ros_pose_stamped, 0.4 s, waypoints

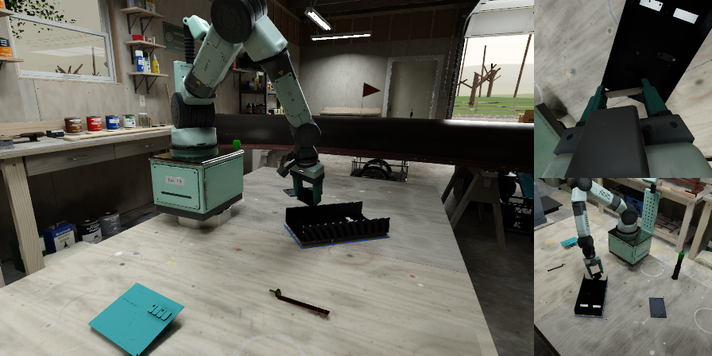R 369 51 125, -2 34 -94, 93 -33 -14, 63. Camera 613 -800 418, -40 88 -26, 91 42 1
pose: {position: {x: 0.3687, y: 0.0513, z: 0.1254}, orientation: {x: -0.810, y: -0.560, z: -0.089, w: 0.148}}
gripper: {position: 0.0626}

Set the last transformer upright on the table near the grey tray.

pose: {position: {x: 0.3502, y: 0.1981, z: 0.1095}, orientation: {x: -0.759, y: -0.560, z: -0.246, w: 0.225}}
gripper: {position: 0.0526}
